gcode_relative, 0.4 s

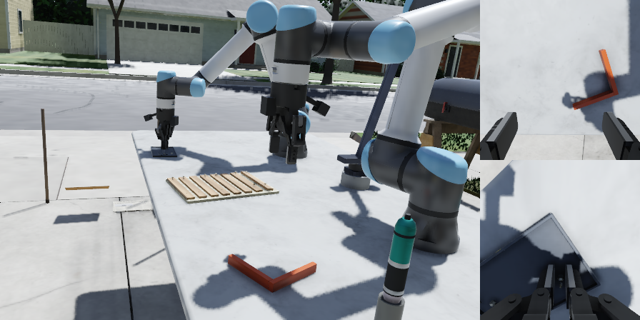R 600 -513 30, 0 0 -100, -60 -80 0, 11. L 480 399 231, 0 0 -100, -1 100 0, 85. Camera 846 1185 443, -31 -91 -26, -95 31 7

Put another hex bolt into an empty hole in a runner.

T1 G91 G1 X-0.1 Y0.2 Z-1.3 A-0.5 B0.0 C0.0 S0.2
T2 G91 G1 X0.0 Y0.0 Z0.0 A0.0 B0.0 C0.0 S85.4
